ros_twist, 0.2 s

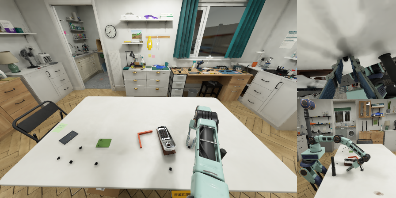R 460 -173 24, -65 37 -66, -50 -87 0, 25. Base. Head 1 33. Camera 9 136 725, 84 1 -54, 1 -100 0

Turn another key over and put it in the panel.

twist: {linear: {x: 0.000, y: 0.000, z: 0.000}, angular: {x: 0.00, y: 0.00, z: 0.00}}
gripper: {position: 0.010}
cmd_vel: {linear: {x: 0.000, y: 0.000}, angular: {z: 0.00}}
head: {pan: 0.00, tilt: 0.00}
